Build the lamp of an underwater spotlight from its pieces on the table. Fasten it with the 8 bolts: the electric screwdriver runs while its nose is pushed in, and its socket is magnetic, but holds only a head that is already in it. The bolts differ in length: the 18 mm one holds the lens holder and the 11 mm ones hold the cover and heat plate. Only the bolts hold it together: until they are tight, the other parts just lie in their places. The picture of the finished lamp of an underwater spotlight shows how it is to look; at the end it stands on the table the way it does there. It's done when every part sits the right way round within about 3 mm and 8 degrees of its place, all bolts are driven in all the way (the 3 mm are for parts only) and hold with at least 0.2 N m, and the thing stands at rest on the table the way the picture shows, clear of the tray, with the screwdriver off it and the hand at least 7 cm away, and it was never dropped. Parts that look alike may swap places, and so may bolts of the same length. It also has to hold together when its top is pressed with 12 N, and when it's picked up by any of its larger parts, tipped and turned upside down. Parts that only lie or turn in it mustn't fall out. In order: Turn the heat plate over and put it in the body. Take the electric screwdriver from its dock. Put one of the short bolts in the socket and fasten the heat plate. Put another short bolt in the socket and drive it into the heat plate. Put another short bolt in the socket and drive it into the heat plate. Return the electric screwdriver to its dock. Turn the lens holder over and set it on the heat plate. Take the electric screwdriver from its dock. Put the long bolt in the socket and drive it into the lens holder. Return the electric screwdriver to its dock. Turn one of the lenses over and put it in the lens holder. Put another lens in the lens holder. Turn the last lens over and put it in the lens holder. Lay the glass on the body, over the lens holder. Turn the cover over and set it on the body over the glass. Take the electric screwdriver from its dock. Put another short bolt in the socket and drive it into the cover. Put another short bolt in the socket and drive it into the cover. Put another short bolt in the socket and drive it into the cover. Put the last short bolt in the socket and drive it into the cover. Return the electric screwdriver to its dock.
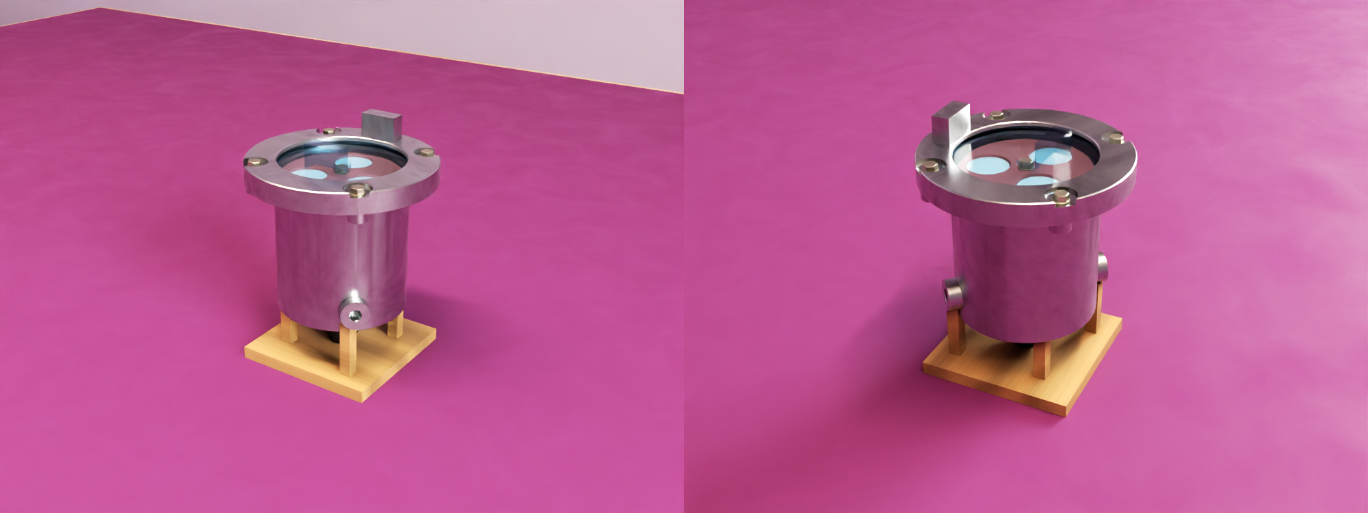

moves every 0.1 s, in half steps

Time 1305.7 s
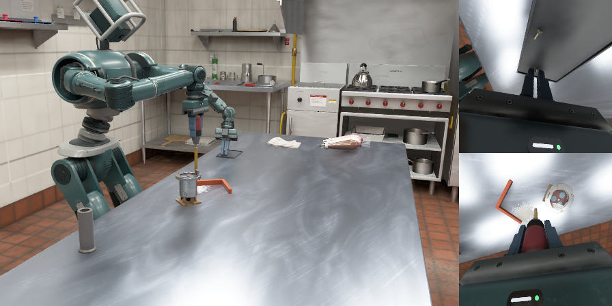C513 R469582653502600498456499410036e413540604 L494636800490587452598500480008e441539832

L499500502527500496500
L499502502535500494500
L500502500535500493500
L500504500535500493500e495500502
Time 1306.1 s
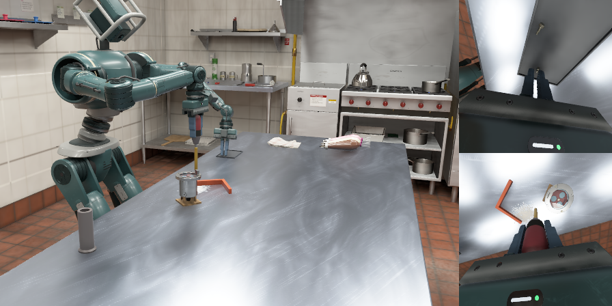C513 R469582653502600498456499410036e413540604 L494636800494597475598500480008e440537833

L501504503535500493500
L500506504535500493500
L501504503533500492497
L500504500521500496500
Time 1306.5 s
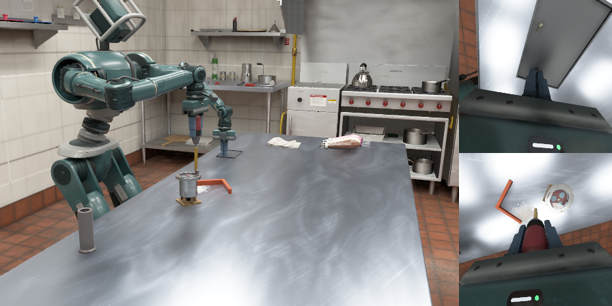C513 R469582653502600499456499410036e413540604 L494637800499600499598500480003e442537832

L500502500507500499497
hold
hold
L500502500500500500505
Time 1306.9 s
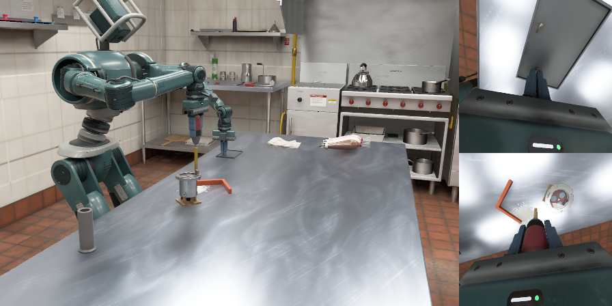C513 R469582653502600498456499410036e413540604 L494637800500600500598500480002e442537832

hold
hold
hold
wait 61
R505498498500514500500 L499486502
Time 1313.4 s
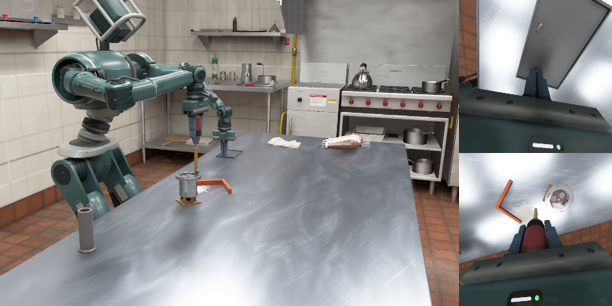C513 R469582653502600499455499411036e413540604 L494637800500600500598500480002e442537832

R512498496500532500500 L499466502
R517496494500534500500 L499446491497506501500
R520496493500522500500 L496440477495514502500
R515498495 L492454445485538505500
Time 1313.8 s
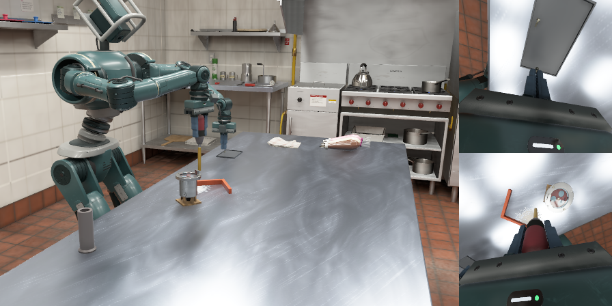C513 R472582652501600498439499420036e415540605 L494627798499600498597500475002e438536835

L487478415472562506500
L486496395465578506500
L486500391461580500500
L486498389459578494500
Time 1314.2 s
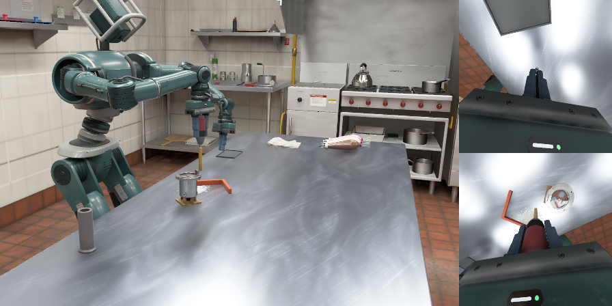C513 R473582652501600498439499421036e415540605 L491625775489596475568489427002e443536831

L484496388457576489500
L485494382456576487500
R500498500500502500500 L482494383455572482500
L484496384451570476500
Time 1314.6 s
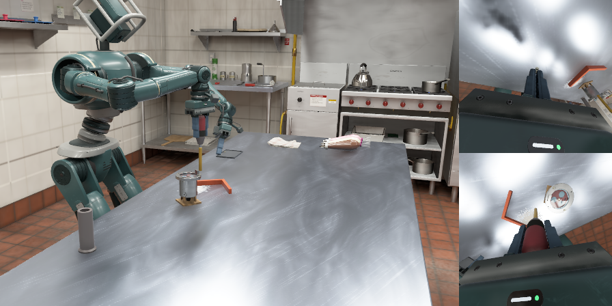C513 R473582652501600498438499421036e415540605 L488624751480587454520458412002e451539825

L485496386448568473500
L487496387447566470500
L486494389447562466500
L485492386445558461500e525546454
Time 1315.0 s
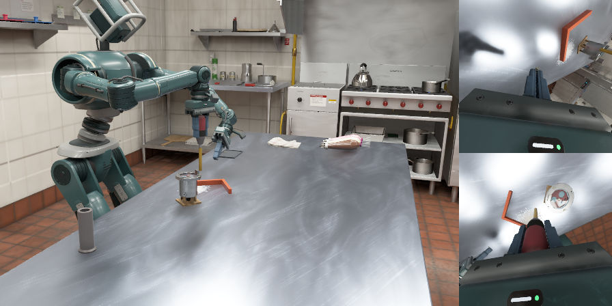C513 R473582652501600498438499421036e415540605 L485622726472570435469429437002e457548817

L483490386444554458500
L485492386444550456500
L485494386442546451500
L486494391441540448500
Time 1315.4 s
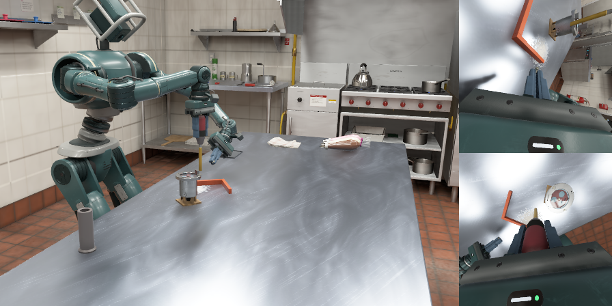C513 R473582652501600498438499421036e415540605 L481620702466550420431430485002e461560805

L487494393439538448500
L489492392438534445500
L489492388439528443500
L487492392439522443500
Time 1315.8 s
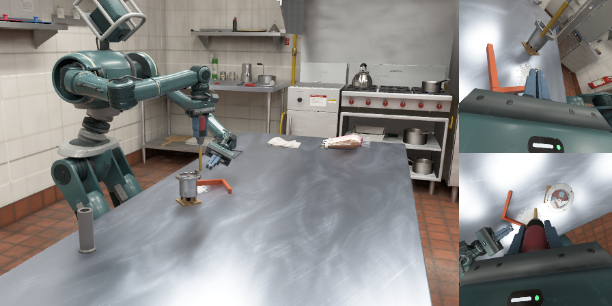C513 R473582652501600498438499421036e415540605 L479618679462526411410465528002e459577789

L484494399441518444500
L483498413456510459500
L482500426475504475500
L480504436490502487500
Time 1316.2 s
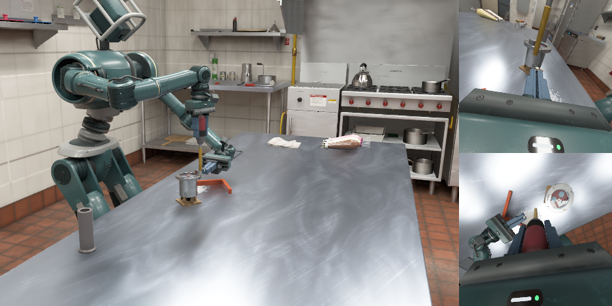C513 R473582652501600498438499421036e415540605 L475618662461511409408499539002e454587771

L478508442496500494500
L480510453
L485508468
L492504482
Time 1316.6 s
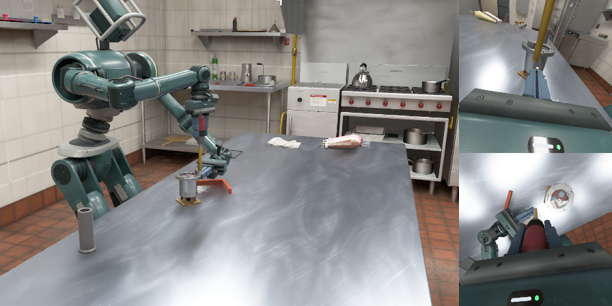C513 R473582652501600498438499421036e415540605 L471620653461511408408500539002e453588762

hold
hold
hold
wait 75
R499500504
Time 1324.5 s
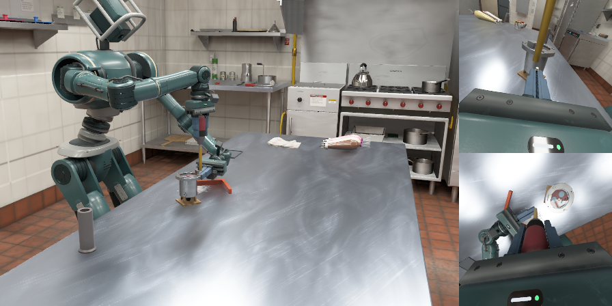C513 R473582652501600498438499421036e415540605 L471620653461511409408500539002e453588761

R496502505
R495506507
R496508505
R496508505
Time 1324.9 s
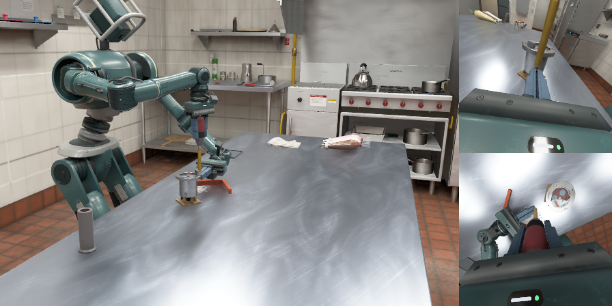C513 R472584653501600498438499421036e415541605 L471620653461511409408500539002e453588761

R499506504 L500498500
R499504502
hold
R501500503
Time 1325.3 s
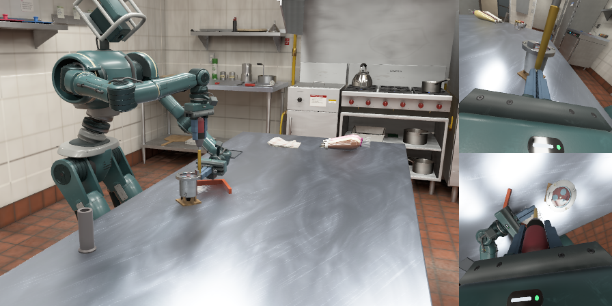C513 R472585654501600498438499421036e415541605 L471620653461511409408500539002e453588762

hold
R502500501
hold
hold
R499500502
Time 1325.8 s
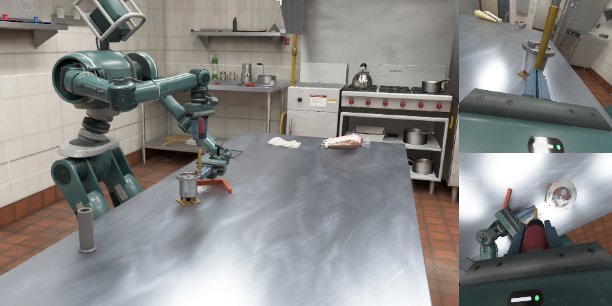C513 R472585654501600498438499421036e415541606 L471620653461511408408500539002e453588762

R498502499
R500504500
R500506500
R500508500
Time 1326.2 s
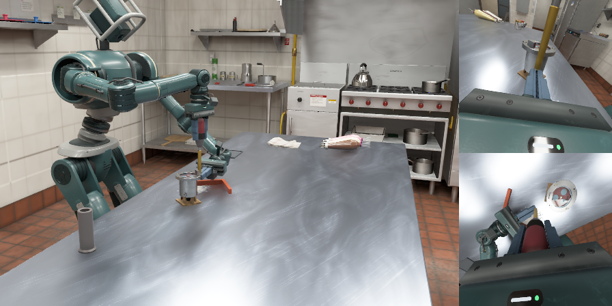C513 R472585654501600498438499421036e415542606 L471620653461512409408500539002e453588762

R500510500 L500496500
R500510500
R500512500
R500512500
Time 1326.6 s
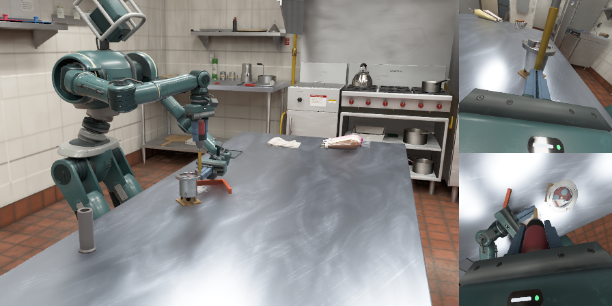C513 R472586654501600498438499421036e415542606 L471620653461512409408500539002e453588762

R500512500
R498512499
R498512499
R498512499
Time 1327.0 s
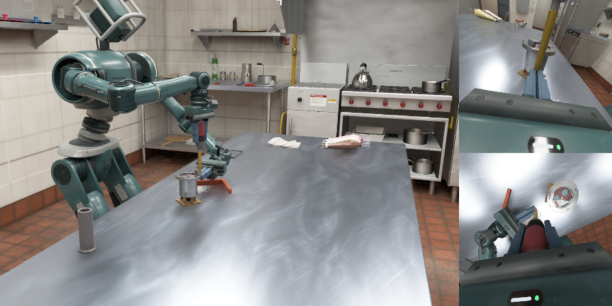C513 R472587654501600498438499421036e415543606 L471620653461512409408500539002e453588761

R500498500 L500498500500500500505
R499496502
hold
hold
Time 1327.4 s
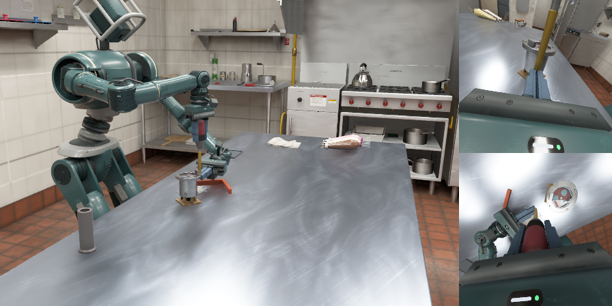C513 R472586654501600498438499422036e415542606 L472620653461512409408500539002e453588762

hold
hold
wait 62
L500498500498500499515
L500498500498500499512
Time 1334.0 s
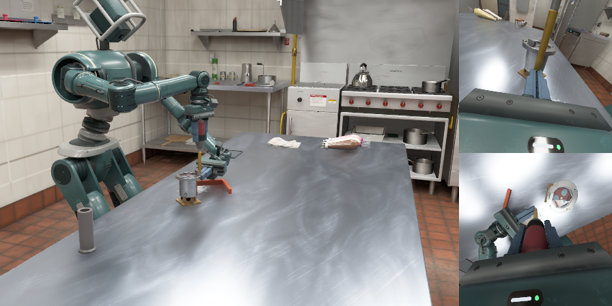C513 R472587654501600498438499421036e415542606 L472620653461513409408500539004e453588762

hold
hold
L499504502
hold
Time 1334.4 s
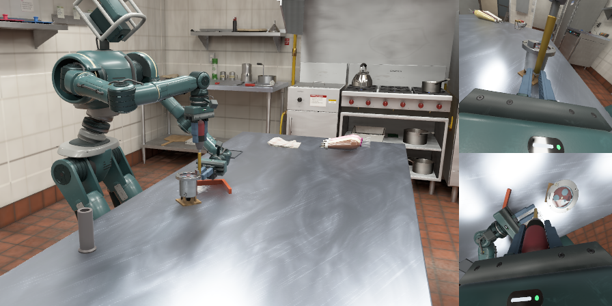C513 R472587654501600498438499421036e415542606 L471620653461512409408501539014e453588761

hold
R500486500
R500472500 L500500500502500501506
R496458494 L499500497
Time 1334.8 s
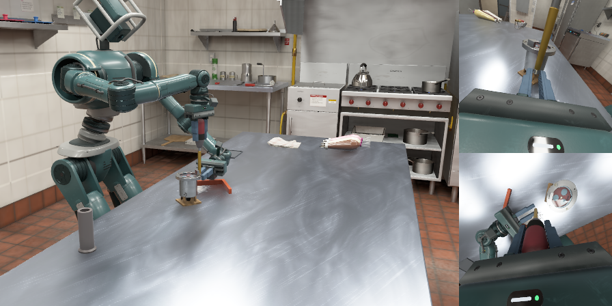C513 R472585654501600498438499421036e415541606 L471620653461512409408500539015e453588762

R488450482 L496500494503500499518
R478450468e477466476 L493500486505500498500
R474454457e468460468 L492498482508500497519
R477470461 L489496478508500497500
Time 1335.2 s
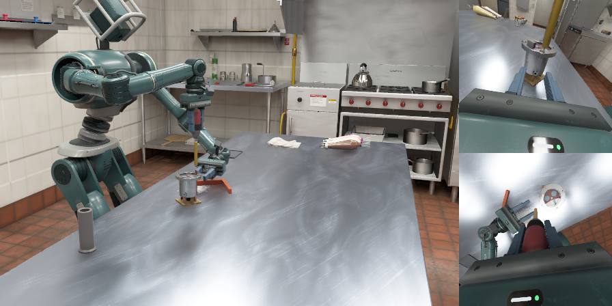C513 R468575648501600498438499421036e411535601 L470620650461516409408500539042e454587760

R483488472 L489498478509500495519
R491504486 L490498477510500496500
R496514494 L492498477510500496519
R499514497 L490498477509500495500
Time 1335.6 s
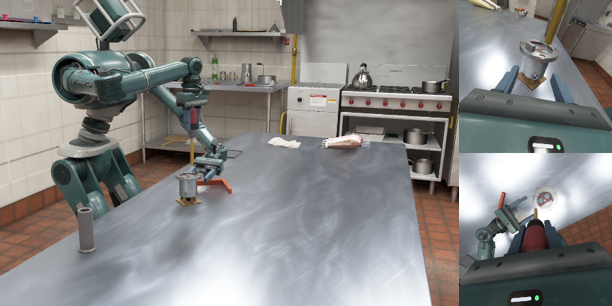C513 R466575644501600498438499421036e407535598 L468620646462523410408500539065e456585758

L489498478508500497514
L488500476508500497500
L488502470508500497500
L483510461
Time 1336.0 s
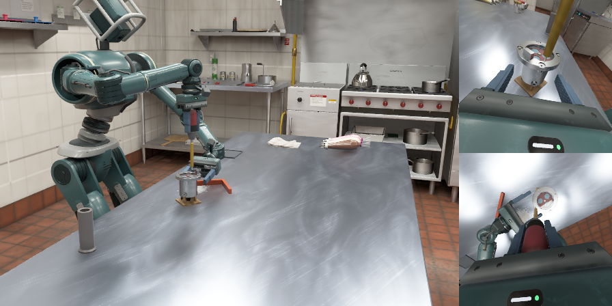C513 R466576644501600498438499421036e407535598 L466620641462529412408500539084e457583754

L479514451
L477514454
L484510465
L492508482
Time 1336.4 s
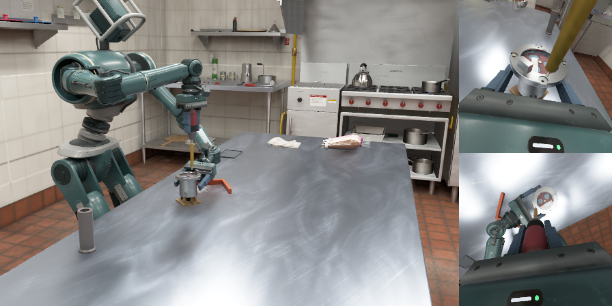C513 R466576644501600498438499421036e407535598 L462622632462530412408500540084e453583745

hold
hold
L500498500500500500460
L500500500500500500460
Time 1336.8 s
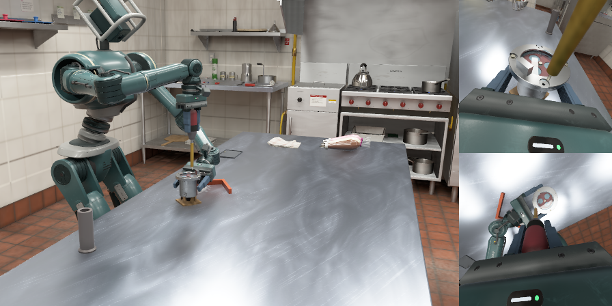C513 R466576644501600498438499421036e407535598 L461623630462530412408500539079e453583744

L500500500500500500460
L500500500500500500460
L500500500500500500460
L500500500500500500490
L500500500500500500490
L500500500500500500490
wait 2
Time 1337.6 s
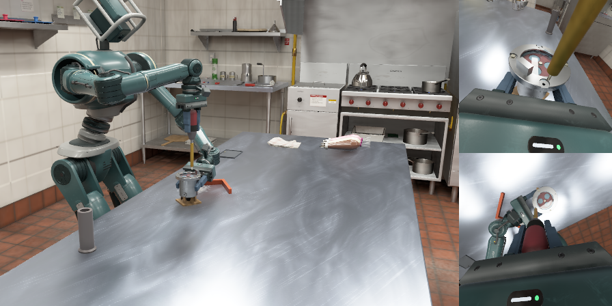C513 R466576644501600498438499421036e407535598 L461623630462530412408500539063e453583744

hold
hold
hold
hold
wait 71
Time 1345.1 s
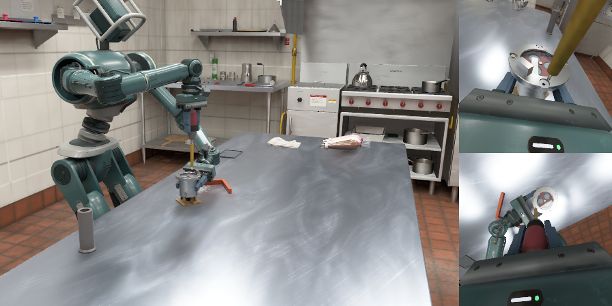C513 R466576644501600498438499421036e407535598 L461623630462530412408500539063e453583744

hold
hold
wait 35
R500502500
R503504499
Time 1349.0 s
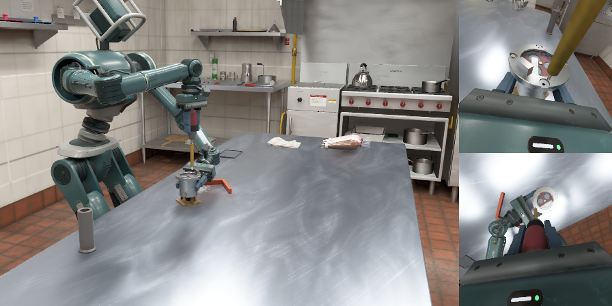C513 R466576644501600498438499421036e407535598 L461623630462530412408500539063e453583744

R503508499
R502508501
R500506500
R498504499
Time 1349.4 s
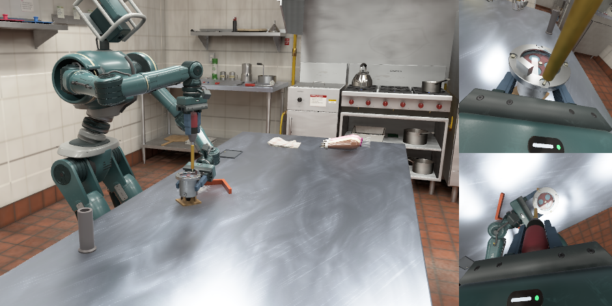C513 R466578644501600498438499421036e407536598 L461623630462530412408500539063e453583744

hold
R500502500
hold
R500502500
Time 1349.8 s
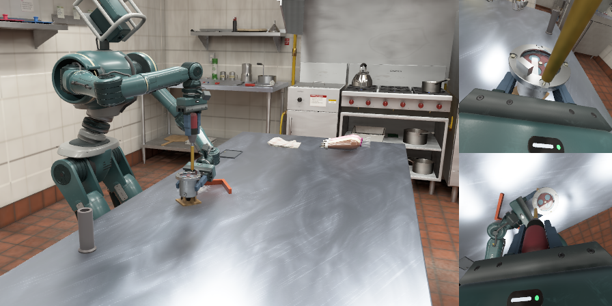C513 R466579643501600498438499421036e407536598 L461623630462530412408500539063e453583744

hold
R500502500
R500502500
R500502500
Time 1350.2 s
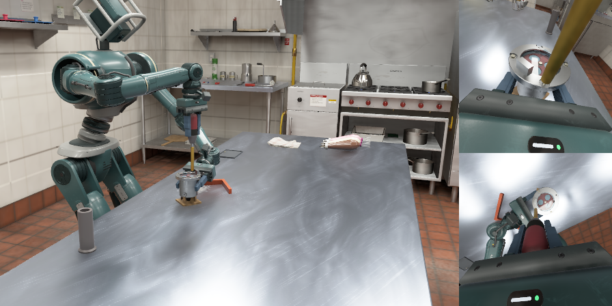C513 R466580643501600498438499421036e407537598 L461623630462530412408500539063e453583744

R500502500
R500504500
R500504500
R500498500
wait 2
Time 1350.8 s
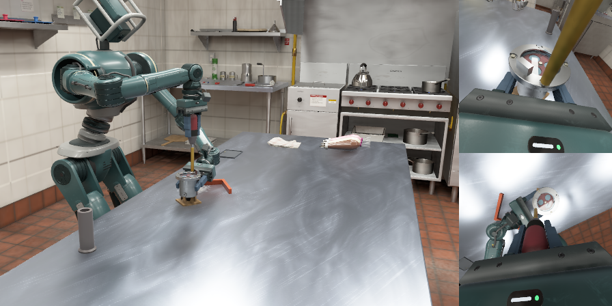C513 R466580643501600498438499421036e407537598 L461623630462530412408500539063e453583744

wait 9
R500500500
R500506500
R500512500
R500514500
R500512500
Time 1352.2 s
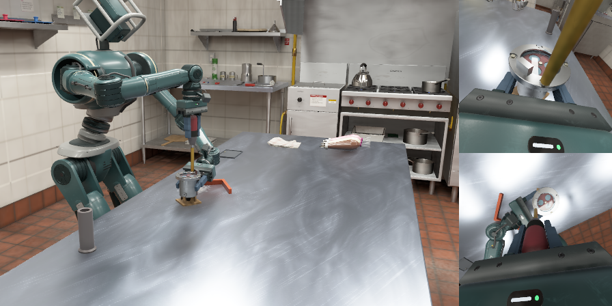C513 R466581643501600498438499421036e407537598 L461623630462530412408500539063e453583743

hold
R500512500
hold
R500512500
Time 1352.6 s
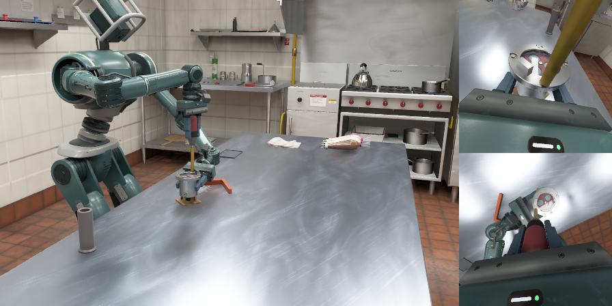C513 R466581643501600498438499421036e407538598 L461623630462530412408500539063e453583743

hold
R500512500
hold
R500512500
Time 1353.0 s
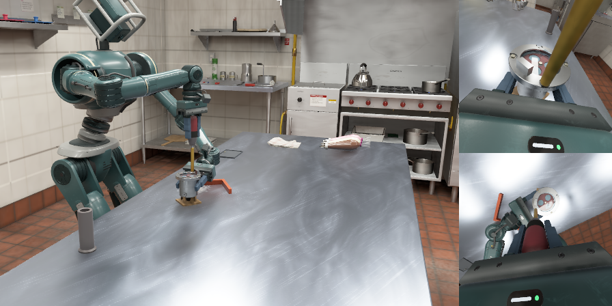C513 R466581643501600498438499421036e407538598 L461623630462530412408500539063e453583743

hold
R500514500
hold
hold
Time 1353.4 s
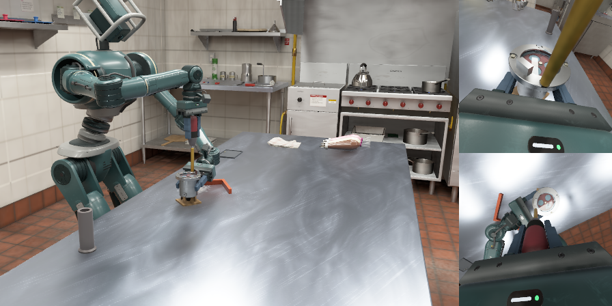C513 R466582643501600498438499421036e407538598 L461623630462530412408500539063e453583743

hold
hold
hold
hold
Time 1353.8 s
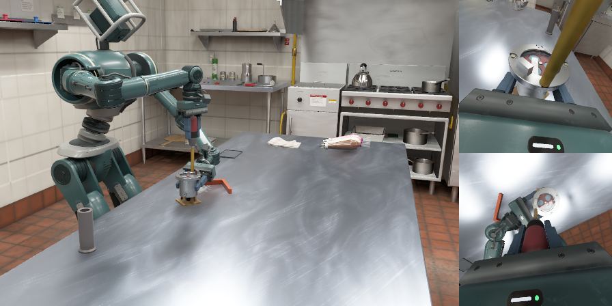C513 R466582643501600498438499421036e407538598 L461623630462530412408500539063e453583743

hold
hold
R500514500
hold
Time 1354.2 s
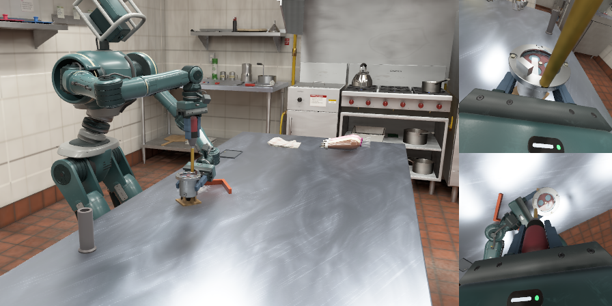C513 R466582643501600498438499421036e407538598 L461623630462530412408500539063e453583743

hold
hold
hold
hold
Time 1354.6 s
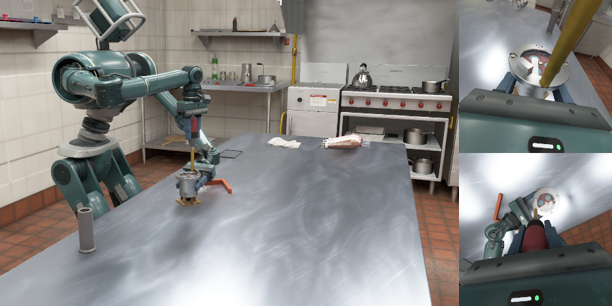C513 R466582643501600498438499421036e407538598 L461623630462530412408500539063e453583743

hold
hold
R498514499
hold
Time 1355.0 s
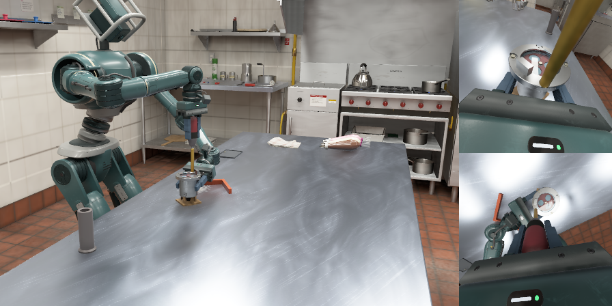C513 R466582643501600498438499421036e407538598 L461623630462530412408500539063e453583743

hold
hold
hold
hold
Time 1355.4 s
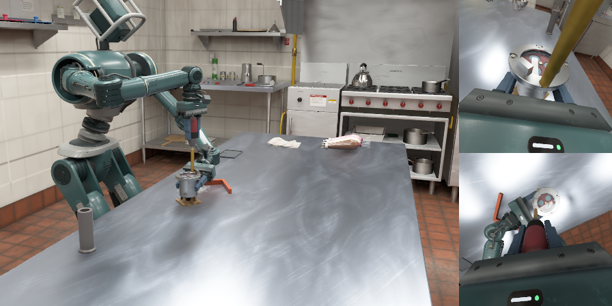C513 R466582643501600498439499421036e407538598 L461623630462530412408500540063e453583743

R500512500500502500500
hold
hold
hold
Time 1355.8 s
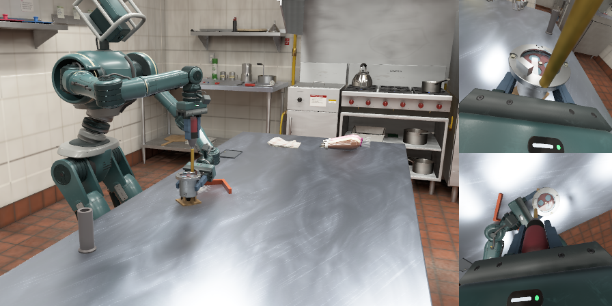C513 R466582643501600498438499421036e407538598 L461623630462530412408500540063e453583743

Re500532504
hold
hold
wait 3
R500508500
